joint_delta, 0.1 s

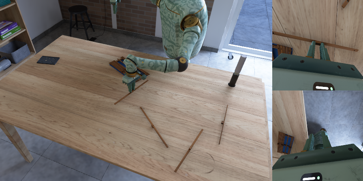R joints 122 60 -88 104 153 -133 -58, 490 -320 267, 0 0 -100, -45 -89 0, 27. L joints 71 50 -49 78 109 -123 0, 579 404 57, 0 1 -100, 87 48 1, 17. Torso joints 217. Base. Camera 863 1333 948, -23 -69 -68, -95 31 1

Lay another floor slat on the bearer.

R499501502501499501498500 L493493494544512489462483 B500500500
